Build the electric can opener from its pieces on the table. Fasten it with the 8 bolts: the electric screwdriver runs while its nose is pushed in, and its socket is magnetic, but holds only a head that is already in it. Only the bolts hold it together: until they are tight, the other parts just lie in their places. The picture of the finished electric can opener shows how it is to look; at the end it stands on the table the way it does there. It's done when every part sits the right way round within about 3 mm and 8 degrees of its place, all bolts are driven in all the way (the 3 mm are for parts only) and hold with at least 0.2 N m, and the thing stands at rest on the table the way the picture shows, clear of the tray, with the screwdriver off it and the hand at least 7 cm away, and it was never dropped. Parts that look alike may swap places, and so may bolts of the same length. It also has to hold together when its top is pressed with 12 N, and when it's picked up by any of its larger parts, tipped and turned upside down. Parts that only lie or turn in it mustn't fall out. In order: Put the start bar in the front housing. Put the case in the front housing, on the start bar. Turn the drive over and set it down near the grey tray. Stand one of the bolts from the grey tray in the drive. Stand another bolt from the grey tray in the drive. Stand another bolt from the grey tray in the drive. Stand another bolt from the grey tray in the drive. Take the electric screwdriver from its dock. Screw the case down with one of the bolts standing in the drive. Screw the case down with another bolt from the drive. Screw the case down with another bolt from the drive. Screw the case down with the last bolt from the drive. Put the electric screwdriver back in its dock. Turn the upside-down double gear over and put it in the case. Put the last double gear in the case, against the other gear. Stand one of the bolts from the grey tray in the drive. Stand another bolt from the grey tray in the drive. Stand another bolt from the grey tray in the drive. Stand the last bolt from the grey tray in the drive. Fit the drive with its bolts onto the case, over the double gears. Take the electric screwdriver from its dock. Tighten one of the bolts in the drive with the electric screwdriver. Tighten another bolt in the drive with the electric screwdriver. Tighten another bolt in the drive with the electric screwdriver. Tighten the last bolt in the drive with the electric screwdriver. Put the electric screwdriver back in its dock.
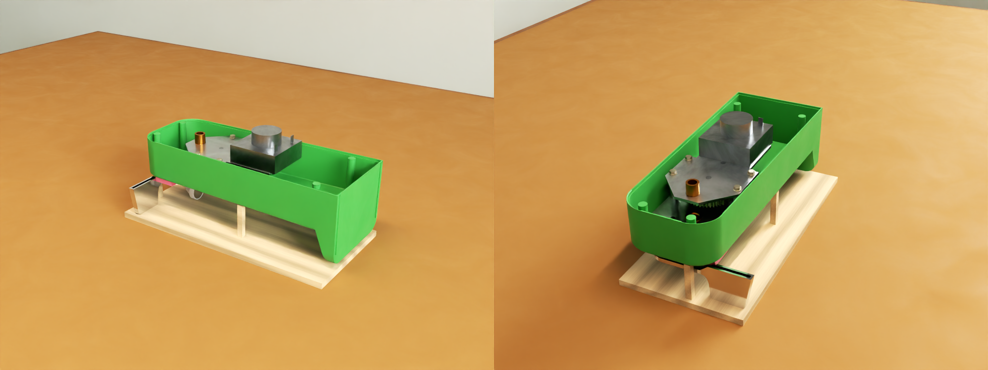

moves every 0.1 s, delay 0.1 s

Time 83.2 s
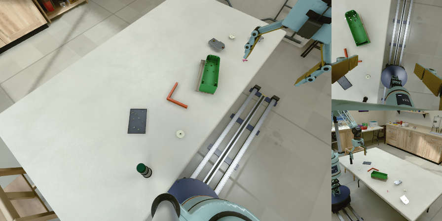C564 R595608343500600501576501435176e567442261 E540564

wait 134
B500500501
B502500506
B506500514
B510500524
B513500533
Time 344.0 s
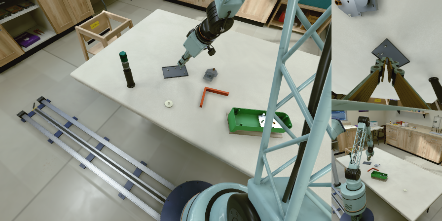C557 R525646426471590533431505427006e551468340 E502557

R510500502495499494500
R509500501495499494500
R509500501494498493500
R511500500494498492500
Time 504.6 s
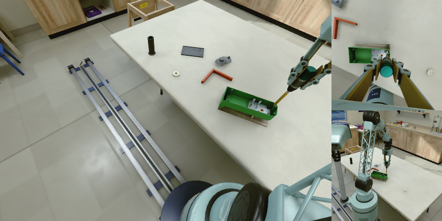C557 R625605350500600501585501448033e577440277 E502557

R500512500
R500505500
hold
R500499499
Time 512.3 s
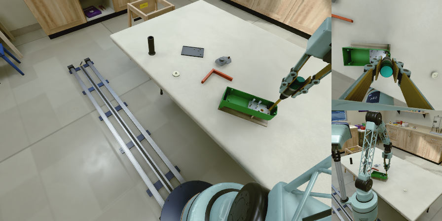C557 R624616351500600501585501448033e582443285 E502557

hold
hold
hold
hold
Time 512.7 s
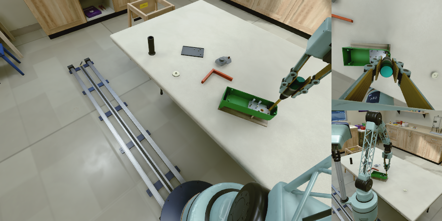C557 R624616351500600501585501448033e582443285 E502557

hold
hold
R500505500
hold
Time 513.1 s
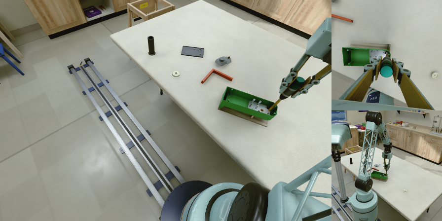C557 R624617351500600501585501448033e582443285 E502557

hold
hold
hold
hold
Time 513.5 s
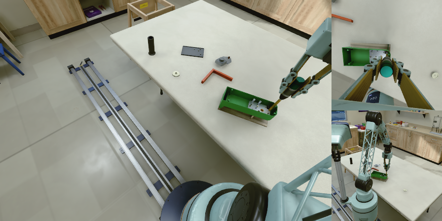C557 R624617351500600501585501448033e582443285 E502557

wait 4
R500503500500499500500
R500501500500497500500
R499498500501496500500
R499496499501496500500
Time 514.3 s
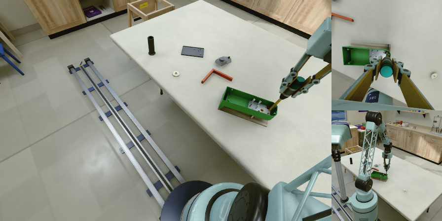C557 R624616351500600501587501450033e582443285 E502557

R499496500500497500500
R500496500
R500494500
R500493500501500500500
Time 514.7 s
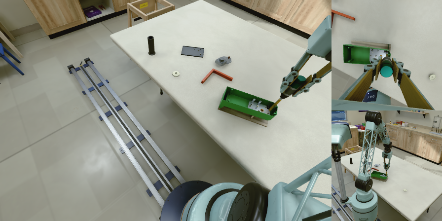C557 R624614350500600500588500453033e581443283 E502557

R500493500
R500493500
R500494500
hold
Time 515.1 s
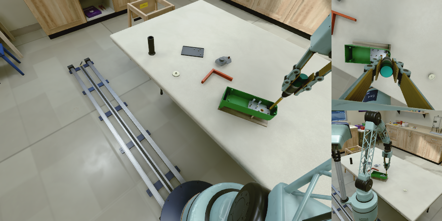C557 R624612350500600501588501453033e579442281 E502557

hold
hold
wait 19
R501497500
R501492500
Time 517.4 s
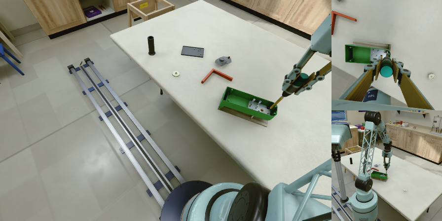C557 R624612350500600501588501453033e579442281 E502557

R500484500
R499478499
R499476499
R499478499499500500500
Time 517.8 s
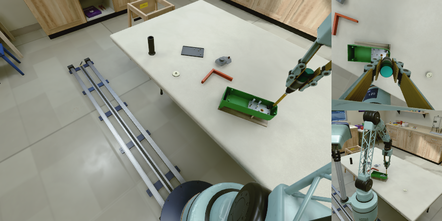C557 R624604350500600502588501453033e576440275 E502557

R498482500
R498489500499500501500
R498493500
hold
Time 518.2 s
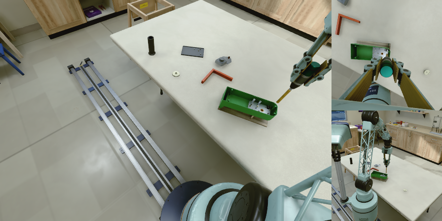C557 R623598350500600500588501453033e574439273 E502557

hold
hold
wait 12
B498498505
B491493519
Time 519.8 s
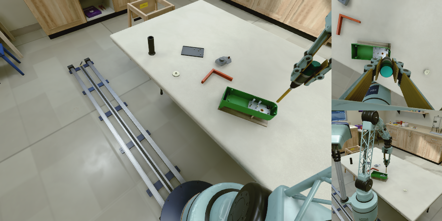C557 R623598350499600500588501453033e574439273 E502557

B483486538
B477480551
B475480554
B478485545
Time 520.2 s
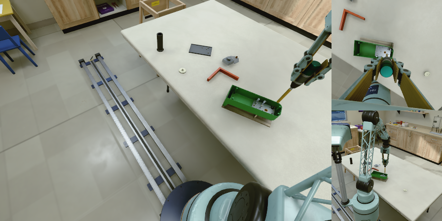C557 R623598350500600500588500453033e574439272 E502557

B487491528
hold
hold
hold
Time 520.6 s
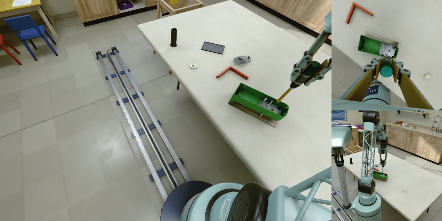C557 R623598350500600501588501453033e574439273 E502557

hold
hold
hold
hold
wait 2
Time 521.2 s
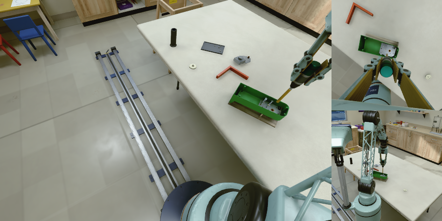C557 R623598350499600500588501453033e574439273 E502557

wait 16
R499499501
R495497507
R490495514
R483492524
R478491532
